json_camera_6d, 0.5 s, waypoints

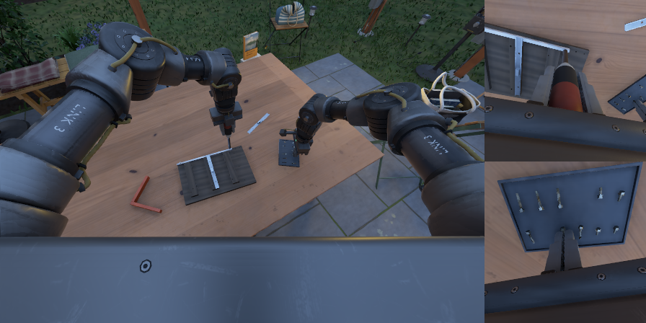R 251 -37 875, 0 51 86, 0 -86 51, 2. L -59 -126 761, 0 50 86, 94 -30 17, 32. Base. Head 0 60. Camera 755, 0 -50 -87
{"right": {"position": [0.251, -0.037, 0.875], "rotation": [-1.000, 0.004, -0.002, -0.004, -0.863, 0.506], "gripper": 0.002}, "left": {"position": [-0.059, -0.126, 0.761], "rotation": [-0.347, -0.810, 0.473, 0.938, -0.300, 0.174], "gripper": 0.032}, "base": [0.000, 0.000, 0.000], "head": [-0.001, 1.048]}

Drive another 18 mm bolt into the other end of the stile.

{"right": {"position": [0.251, -0.035, 0.875], "rotation": [-1.000, 0.007, -0.001, -0.006, -0.866, 0.500], "gripper": 0.000}, "left": {"position": [-0.058, -0.122, 0.765], "rotation": [-0.338, -0.812, 0.475, 0.941, -0.299, 0.159], "gripper": 0.010}, "base": [0.000, 0.000, 0.000], "head": [0.001, 1.046]}
